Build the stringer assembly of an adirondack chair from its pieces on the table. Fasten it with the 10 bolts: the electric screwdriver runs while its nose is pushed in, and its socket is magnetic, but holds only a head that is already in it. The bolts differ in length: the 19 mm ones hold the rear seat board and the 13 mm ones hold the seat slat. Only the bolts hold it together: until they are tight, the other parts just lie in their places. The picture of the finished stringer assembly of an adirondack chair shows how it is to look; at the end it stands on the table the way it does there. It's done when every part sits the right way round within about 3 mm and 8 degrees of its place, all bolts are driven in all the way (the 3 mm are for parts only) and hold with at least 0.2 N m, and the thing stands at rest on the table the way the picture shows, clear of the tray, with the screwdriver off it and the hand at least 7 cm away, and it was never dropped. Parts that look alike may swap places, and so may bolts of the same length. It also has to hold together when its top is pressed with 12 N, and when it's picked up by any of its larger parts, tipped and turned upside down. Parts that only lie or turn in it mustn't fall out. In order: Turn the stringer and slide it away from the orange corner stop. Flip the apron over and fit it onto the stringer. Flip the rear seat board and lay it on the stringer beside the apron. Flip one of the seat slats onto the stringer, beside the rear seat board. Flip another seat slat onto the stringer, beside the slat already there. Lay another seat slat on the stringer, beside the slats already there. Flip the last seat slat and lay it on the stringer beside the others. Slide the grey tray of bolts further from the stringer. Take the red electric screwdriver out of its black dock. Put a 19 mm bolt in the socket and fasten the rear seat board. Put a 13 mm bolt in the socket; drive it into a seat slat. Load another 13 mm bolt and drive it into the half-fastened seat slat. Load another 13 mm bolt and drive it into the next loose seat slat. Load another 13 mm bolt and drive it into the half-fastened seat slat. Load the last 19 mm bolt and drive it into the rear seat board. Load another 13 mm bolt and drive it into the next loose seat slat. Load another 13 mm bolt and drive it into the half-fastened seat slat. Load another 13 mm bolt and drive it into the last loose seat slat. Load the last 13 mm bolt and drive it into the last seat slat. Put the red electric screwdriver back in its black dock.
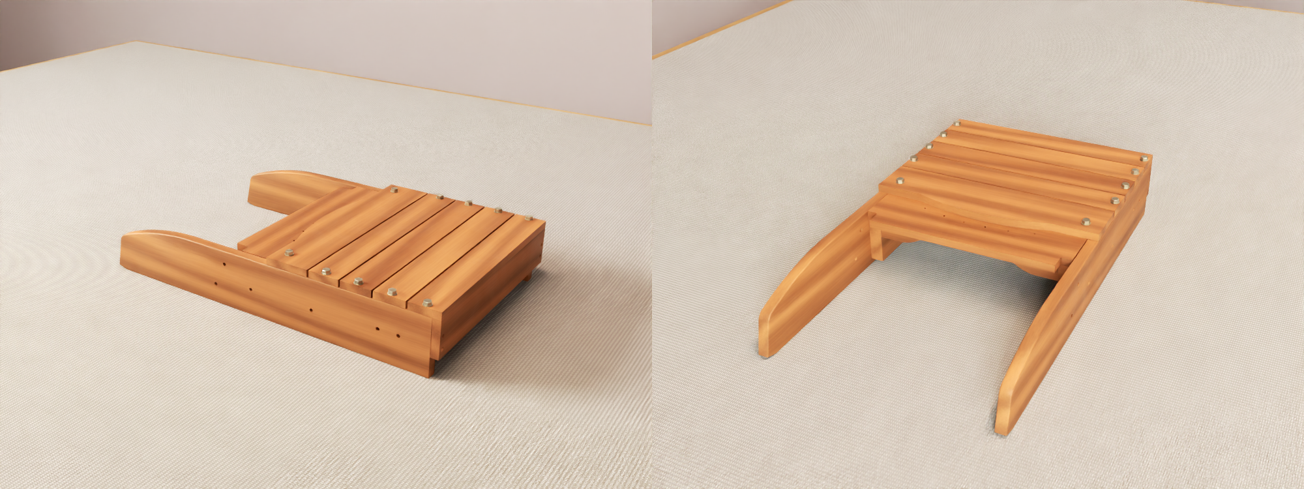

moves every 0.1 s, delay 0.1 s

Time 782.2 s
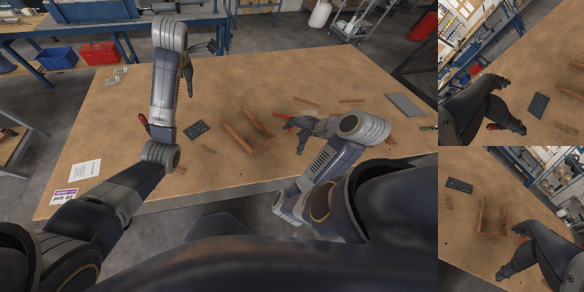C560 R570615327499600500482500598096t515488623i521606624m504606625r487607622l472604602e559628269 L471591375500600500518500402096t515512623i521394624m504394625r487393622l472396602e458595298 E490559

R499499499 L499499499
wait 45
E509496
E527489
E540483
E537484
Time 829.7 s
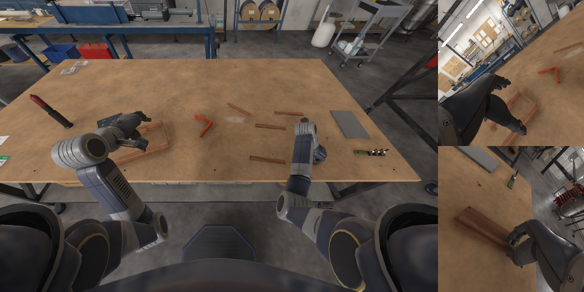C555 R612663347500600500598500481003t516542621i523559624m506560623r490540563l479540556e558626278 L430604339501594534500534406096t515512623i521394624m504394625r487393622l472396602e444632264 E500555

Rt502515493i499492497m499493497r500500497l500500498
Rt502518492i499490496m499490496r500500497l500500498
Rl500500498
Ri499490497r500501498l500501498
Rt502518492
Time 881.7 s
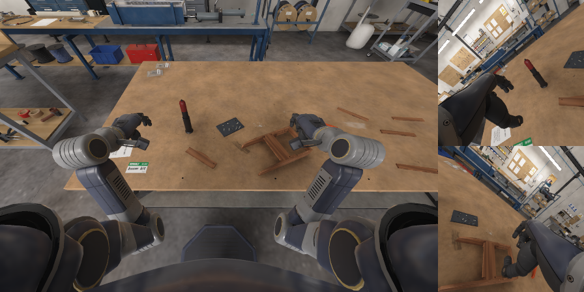C555 R569603337499594534499466594028t516518608i515578613m506544573r490540564l479539558e559631261 L434603336500594534501534406065t515493625i524413626m506413625r490460566l479461560e446631260 E500555

hold
hold
hold
R498500499
R493502500499501500500
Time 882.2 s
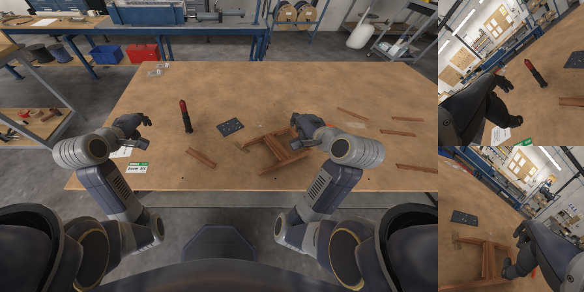C555 R569603337499594534499466594033t515514609i515579610m506544574r490540566l479539560e559631261 L434603336500594534501534406065t515493625i524413626m506413625r490460566l479461560e446631260 E500555

R486505501499503500500
R475509502498505501500
R466512503497506501500
R461514504496507501500
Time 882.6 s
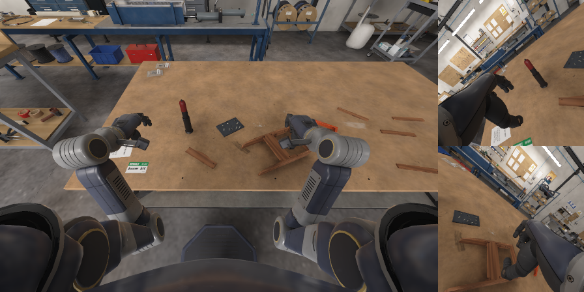C555 R562606338500595532503468595033t515514609i515579610m506544574r490540566l479539560e557632258 L434603336500594534501534406065t515493625i524413626m506413625r490460566l479461560e446631260 E500555

R458516504495507502500
R456517505495507502500
R457517505496508501500
R457517505496508501500
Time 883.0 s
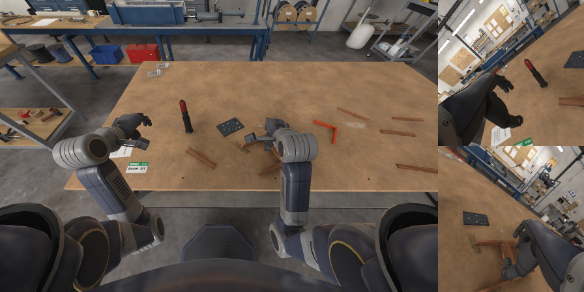C555 R544613339501597525514475596033t515514609i515579610m506544574r490540566l479539560e555632257 L434603336500594534501534406065t515493625i524413626m506413625r490460566l479461560e446631260 E500555

R457518505496508502500
R457517505496508502500
R457516505495508501500
R456516504495507501500
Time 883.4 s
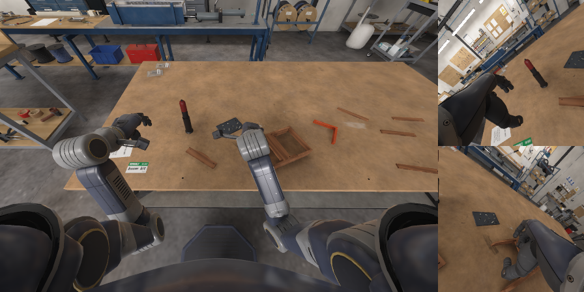C555 R525621342502598519527481595033t515514609i515579610m506544574r490540566l479539560e552631263 L434603336500594534501534406065t515493625i524413626m506413625r490460566l479461560e446631260 E500555

R456516504495507502500
R456516505496508502500
R457516505496508502500
R458517505495508502500
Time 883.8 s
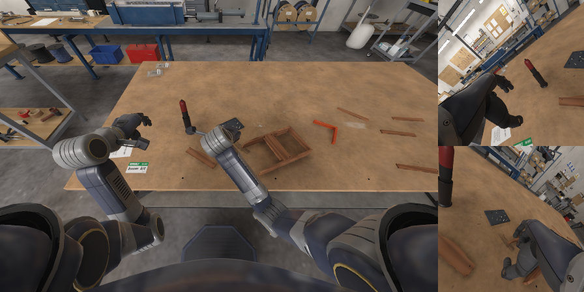C555 R506629344502599511538489592033t515514609i515579610m506544574r490540566l479539560e543627272 L434603336500594534501534406065t515493625i524413626m506413625r490460566l479461560e446631259 E500555

R459517505495507502500
R459518505496507502500
R463520504497507502500
R470524503497506502500
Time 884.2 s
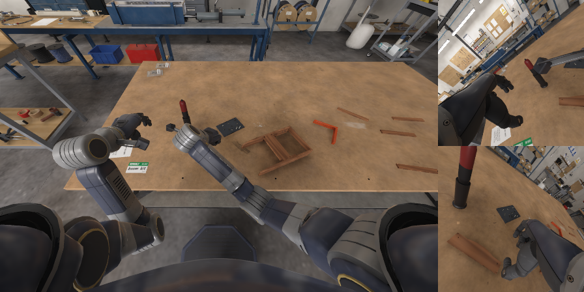C555 R487637346501600504549496587033t515514609i515579610m506544574r490540566l479539560e532620279 L434603336500594534501534406065t515493625i524413626m506413625r490460566l479461560e446631259 E500555

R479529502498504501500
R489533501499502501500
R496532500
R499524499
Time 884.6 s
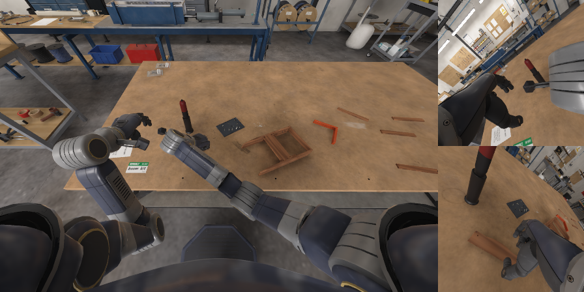C555 R477649347500600500555499584033t515514609i515579610m506544574r490540566l479539560e525617280 L434603336500594534501534406065t515493625i524413626m506413625r490460566l479461560e446631259 E500555

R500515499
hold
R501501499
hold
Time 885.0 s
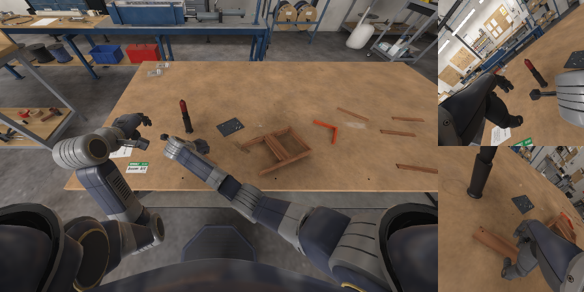C555 R476657347500600500555500584033t515514609i515579610m506544574r490540566l479539560e526618279 L434603336500594534501534406065t515493625i524413626m506413625r490460566l479461560e446631259 E500555

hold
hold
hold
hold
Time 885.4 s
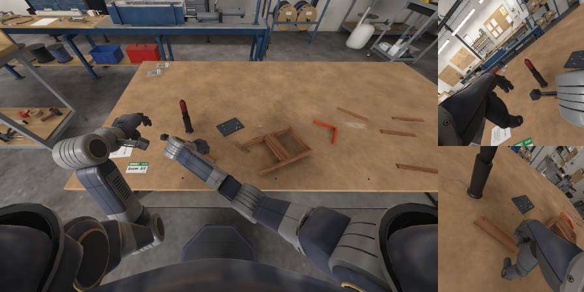C555 R476657347500600500555500584033t515514609i515579610m506544574r490540566l479539560e526618279 L434603336500594534501534406065t515493625i524413626m506413625r490460566l479461560e446631259 E500555

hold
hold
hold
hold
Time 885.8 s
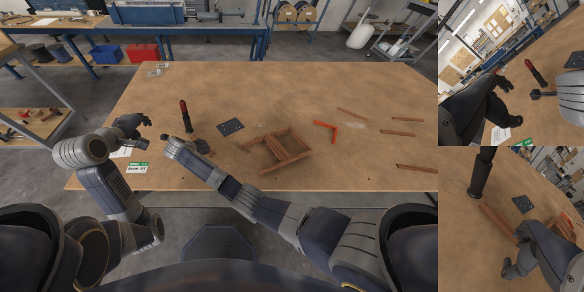C555 R476657347500600500555500584033t515514609i515579610m506544574r490540566l479539560e526618279 L434603336500594534501534406065t515493625i524413626m506413625r490460566l479461560e446631259 E500555

hold
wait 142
B506505500
B516514501
B526522501
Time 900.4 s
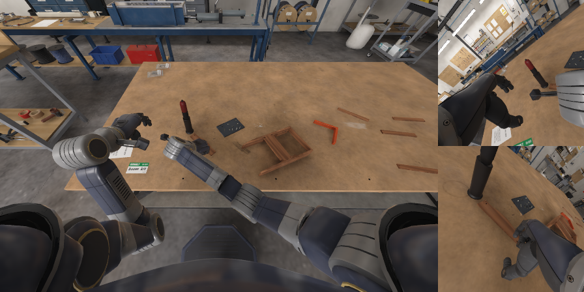C555 R476656348499600501555500584033t515514609i515579610m506544574r490540566l479539560e525618280 L434603337500594534501534406065t515493625i524413626m506413625r490460566l479461560e445631260 E500555

B528524501
B523519501
B512509500
hold
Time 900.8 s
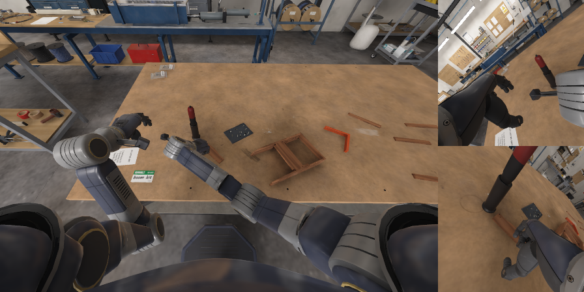C556 R477657347500600500556500583033t515514609i515579610m506544574r490540566l479539560e527617277 L434604337501594533500533406065t515493625i524413626m506413625r490460566l478461560e447630258 E500555

hold
hold
hold
hold
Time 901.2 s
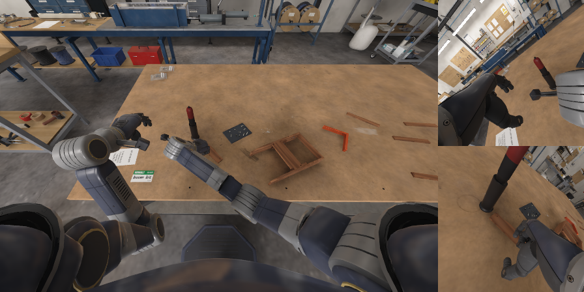C554 R474657349500600501556500583033t515514609i515579610m506544574r490540566l479539560e522619281 L432603338500594534500534406065t515493625i524413626m506413625r490460566l479461560e442632262 E500555

hold
hold
hold
hold
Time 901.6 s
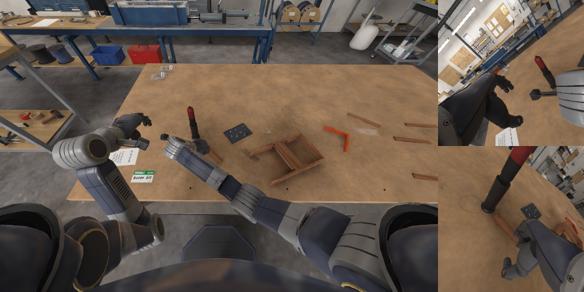C555 R477656347500600500556500583033t515514609i515579610m506544574r490540566l479539560e526617278 L435603336500594534500534406065t515493625i524413626m506413625r490460566l479461560e446631260 E500555

hold
R502500501500501500500
R505499504500502500500
R511499508500505500500
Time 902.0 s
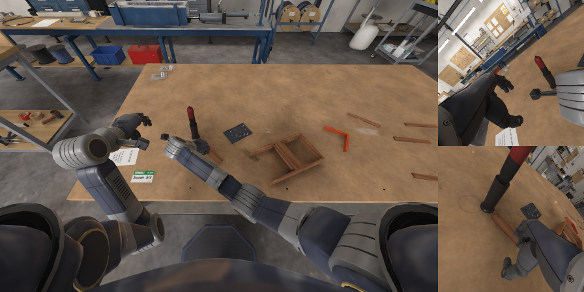C555 R477656347500600500557500582033t515514609i515579610m506544574r490540566l479539560e526617279 L435603336500594534500534406065t515493625i524413626m506413625r490460566l479461560e446631260 E500555

R517499513500508500500
R521499517500510500500
R521499519500510500500
R519499517500509500500
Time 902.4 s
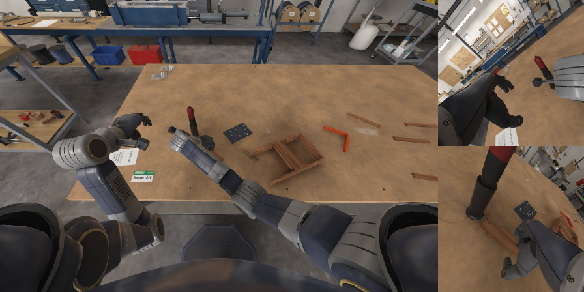C555 R485656354500600500566500575033t515514609i515579610m506544574r490540566l479539560e526616281 L435603336500594534500534406065t515493625i524413626m506413625r490460566l479461560e446631260 E500555

R514499512500506500500
R508498506501504500500
hold
hold
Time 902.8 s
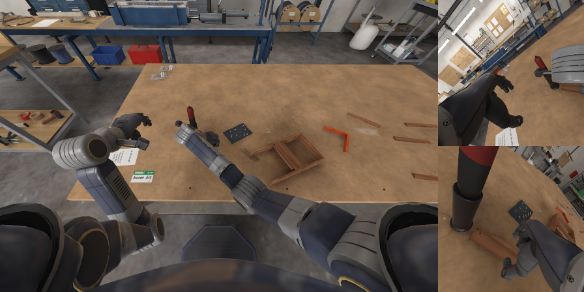C555 R489656359500600500573500569033t515514609i515579610m506544574r490540566l479539560e526613284 L435603336500594534500534406065t515493625i524413626m506413625r490460566l479461560e446631260 E500555

hold
R501500499
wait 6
R501501499
R501507499
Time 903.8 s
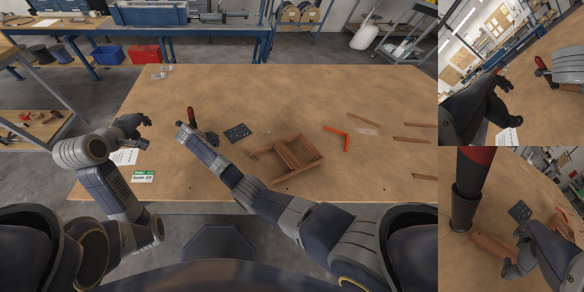C555 R490656359500600501573500569033t515514609i515579610m506544574r490540566l479539560e526614284 L435603336500594534500534406065t515493625i524413626m506413625r490460566l479461560e446631260 E500555

R502514499500499500500
R502520499
R502520500
R501515499
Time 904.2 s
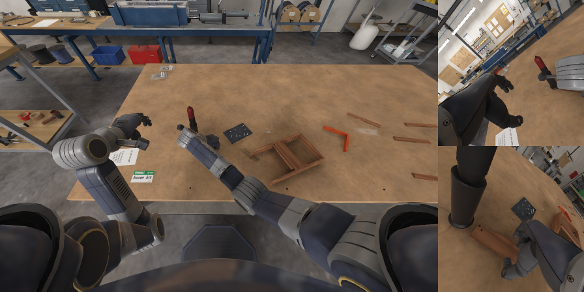C555 R490663359500600500572500569033t515514609i515579610m506544574r490540566l479539560e526614284 L435603336500594534500534406065t515493625i524413626m506413625r490460566l479461560e446631260 E500555

R501510499
R501505499
R501502499
hold
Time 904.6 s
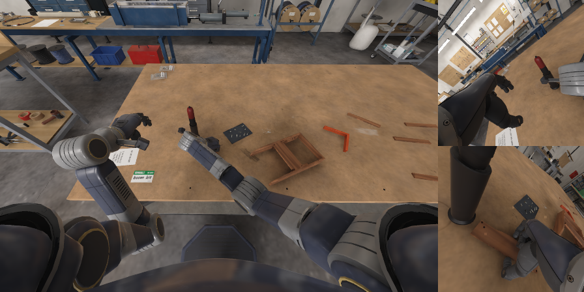C555 R490667359500600501572499569033t515514609i515579609m506544574r490540566l479539560e526614283 L435603336500594534500534406065t515493625i524413626m506413625r490460566l479461560e446631260 E500555

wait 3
Rt501504498i500497498
Rt501504499i501496499m500500499r500500499l500500499
Rt501508499i501492498m500500497r500500497l500500498
Rt501511498i502490497l501500497
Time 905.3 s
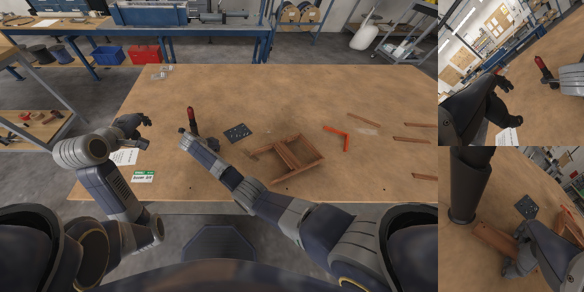C555 R490667359500600501572499569029t516516607i516577608m506544574r490540566l479539560e526614284 L435603336500594534500534406065t515493625i524413626m506413625r490460566l479461560e446631260 E500555

Rt501511497i502490497m500500497r500500497
Rt501509497m500500497r500500497l501501497
Rt501510497i501491497m500500497r500500497
Rm500500497r500500497l500500498
Rm500500497r500500497l500500498
Rm500500497l500500498
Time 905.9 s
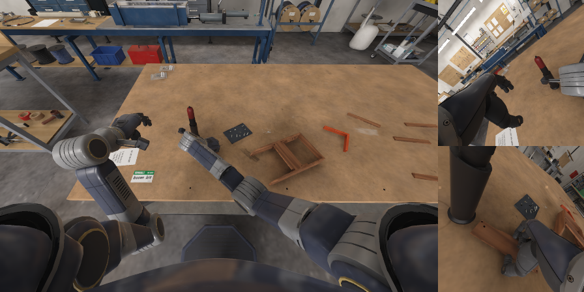C555 R490667359500600501572500569025t516519607i517575607m506544568r490540561l479540555e526614283 L435603336500594534500534406065t515493625i524413626m506413625r490460566l479461560e446631260 E500555

Rm500500497r500501497l500501498
Rm500500497l500501498
hold
Rm500501498r500501499l500501499
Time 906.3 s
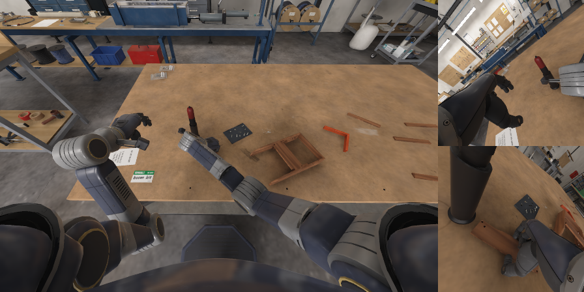C555 R490667359500600501572500569025t516519607i516575607m506544565r490541557l479540552e526614283 L435603336500594534500534406065t515493625i524413626m506413625r490460566l479461560e446631260 E500555

hold
Rr499501499l500501499
R501498499r499501499
R501497499
R501494499r500501500
R501490499r500501500
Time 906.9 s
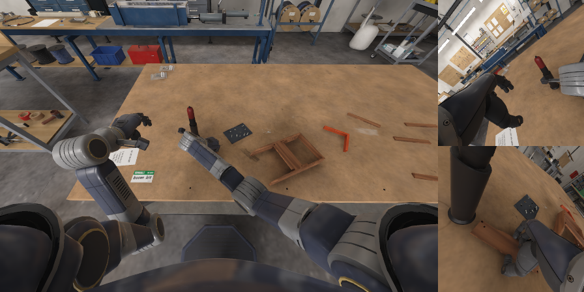C555 R490667359500600501572500569026t517519607i516575607m506545563r490542556l478542551e527615283 L435603336500594534500534406065t515493625i524413626m506413625r490460566l479461560e446631260 E500555

R500484500
R500479500
R501477499
R501477499
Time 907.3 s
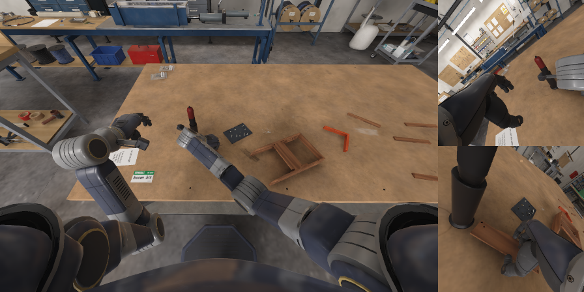C555 R490661359500600501572500569026t517519607i516575607m506545563r490543556l478542551e526614284 L435603336500594534500534406065t515493625i524413626m506413625r490460566l479461560e446631260 E500555

R501481499
R501487499
R501493499
hold
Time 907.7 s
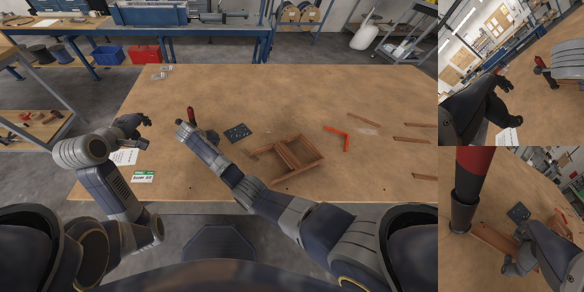C555 R490653359500600501572500569026t517519607i516575607m506545563r490543556l478542551e526614285 L435603336500594534500534406065t515493625i524413626m506413625r490460566l479461560e446631260 E500555

hold
hold
hold
hold
hold
hold
hold
hold
hold
hold
hold
hold
hold
hold
hold
Rt500510497
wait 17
R504497498500499500500
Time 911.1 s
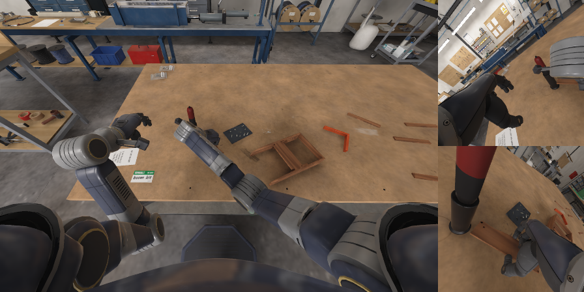C555 R490652359500600500572500569026t516519607i516575607m506545563r490543556l478542551e526613285 L435603336500594534500534406065t515493625i524413626m506413625r490460566l479461560e446631260 E500555

R509494496501498500500
R517488494502495499500
R525481491503493499500
R533476489504491499500
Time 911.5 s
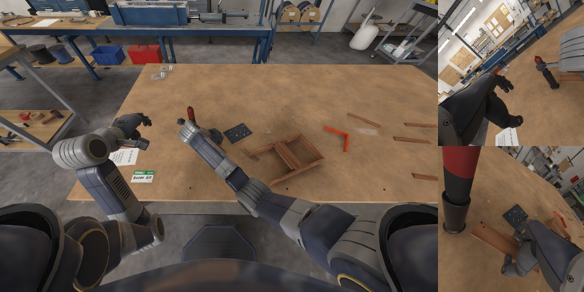C555 R495649357501600502568498573026t516519607i516575607m506545563r490543556l478542551e530616283 L435603336500594534500534406065t515493625i524413626m506413625r490460566l479461560e446631260 E500555

R538473488504490498500
R540473488504489498500
R540473488505489498500
R539472487505489497500
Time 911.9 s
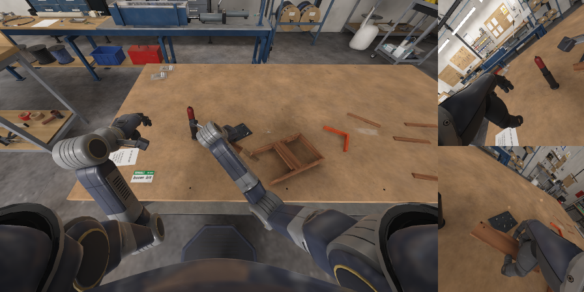C555 R511637353502600509555491583025t516519607i516575607m506545563r490543556l478542551e541624275 L435603336500594534500534406065t515493625i524413626m506413625r490460566l479461560e446631260 E500555

R539472487505489497500
R540473487505489498500
R540473488504489498500
R540472488504489498500
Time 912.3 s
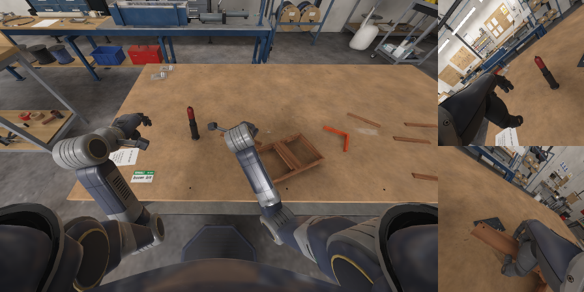C555 R529625347503598517540483590025t516519607i516575607m506545563r490543556l478542551e550629266 L435603336500594534500534406065t515493625i524413626m506413625r490460566l479461560e446631260 E500555

R540472487505489498500
R540472487505489498500
R539472488505489498500
R539473488505489497500
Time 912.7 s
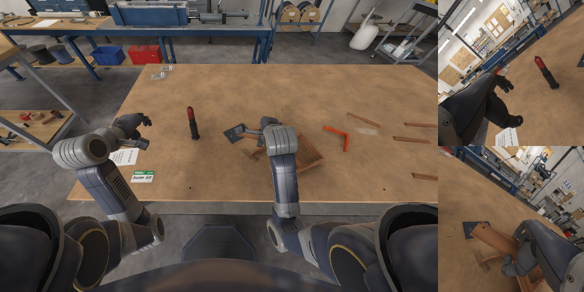C555 R546613343502597525524475594025t516520607i516575607m506545563r490543556l478542551e554631260 L435603336500594534500534406065t515493625i524413626m506413625r490460566l479461560e445631260 E500555

R539473487504489497500
R537474487504489498500
R534476489504490498500
R527481491503492499500
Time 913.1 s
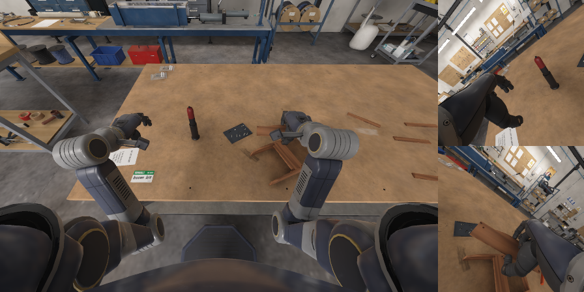C555 R562602338501595532507468595025t516520607i516575607m506545563r490543556l478542551e557630263 L435603336500594534500534406065t515493625i524413626m506413625r490460566l479461560e445631260 E500555

R518486494502495499500
R509492496
R503497498500499500500
hold
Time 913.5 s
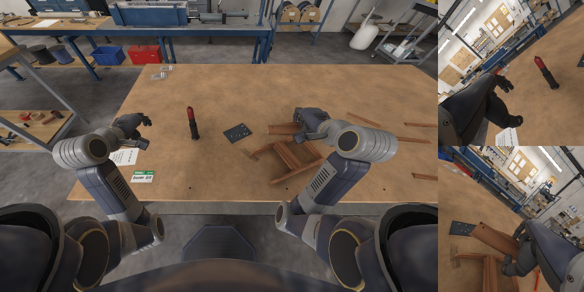C555 R569596336500594534500466594025t516520607i516575607m506545563r490543556l478542551e561628268 L434603336500594534500534406065t515493625i524413626m506413625r490460566l479461560e445631260 E500555

hold
hold
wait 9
B500494500
B500483500
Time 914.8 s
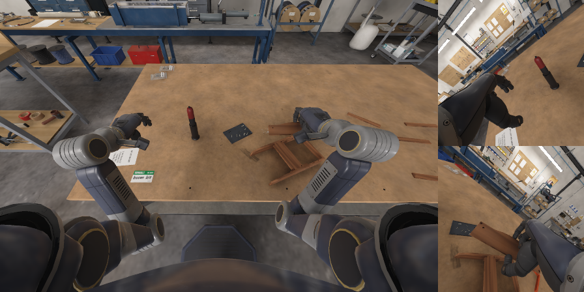C555 R569596336499594534500466594025t516520607i516575607m506545563r490543556l478542551e561628269 L435603336500594534500534406065t515493625i524413626m506413625r490460566l479461560e445631260 E500555

B500470500
B500458500
B500449500
B500442500
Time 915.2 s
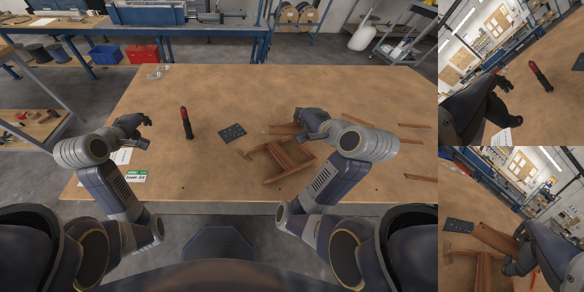C555 R571597337499594534498466594025t516520607i516575607m506545563r490543556l478542551e565629269 L437604335500594534502534406065t515493625i524413626m506413625r490460566l478461560e450632259 E500555

B500439500
B501438501
B501441501
B500446500
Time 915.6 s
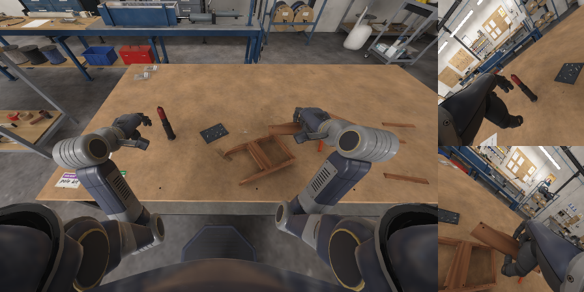C555 R572598338499594534499466594025t516520607i516575607m506545563r490543556l478542551e564629270 L438604338500594534500534406065t515493625i524413626m506413625r490460566l479461560e449632261 E500555

B500454500
B500464500
B500476500
B500489500
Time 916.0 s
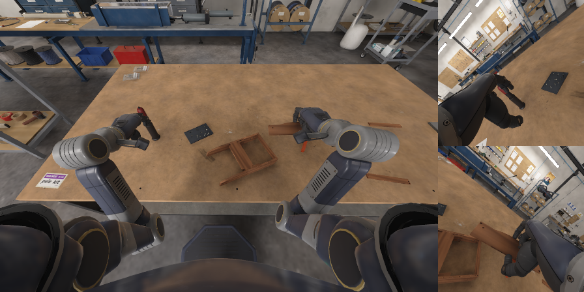C555 R570596336499594534499466594025t516520607i516575607m506545563r490543556l478542551e561627269 L435601336500594534501534406065t515493625i524413626m506413625r490460566l479461560e446630259 E500555

hold
hold
hold
hold
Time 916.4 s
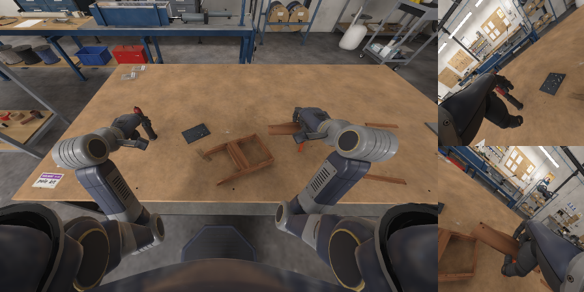C555 R568597336499594534498466594025t516520607i516575607m506545563r490543556l478542551e561628269 L433603335500594534502534406065t515493625i524413626m506413625r490460566l479461560e446631259 E500555

hold
hold
hold
hold
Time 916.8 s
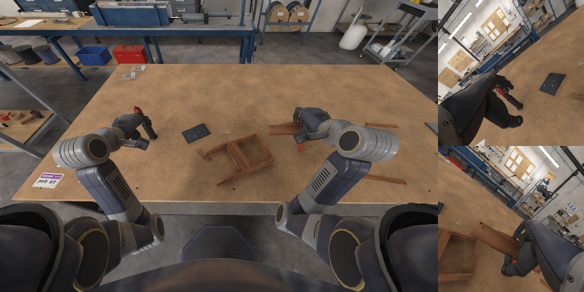C555 R569597336499594534499466594025t516520607i516575607m506545563r490543556l478542551e561629269 L434603335500594534501534406065t515493625i524413626m506413625r490460566l479461560e446631259 E500555

hold
hold
hold
hold
hold
